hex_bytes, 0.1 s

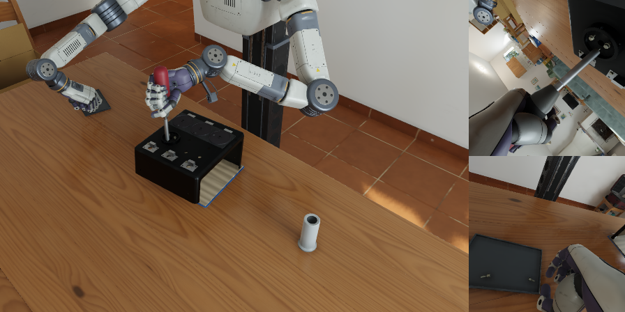R -522 825 1178, -10 98 15, 98 7 21, 4, tips 17 33 107, 18 60 108, 7 43 74, -10 40 66, -21 39 60. L -198 576 817, -21 6 -98, 96 -19 -22, 0, tips 36 -61 104, 20 -34 73, 5 -35 73, -9 -28 70, -21 -27 69. Base. Camera 1611, 0 66 75, 100 0 0

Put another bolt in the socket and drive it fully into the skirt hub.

800800800800800800F61800800800800800800800800800800800800800800800800800800800800800FFF800800800800800800800800800800800800800800800800800800
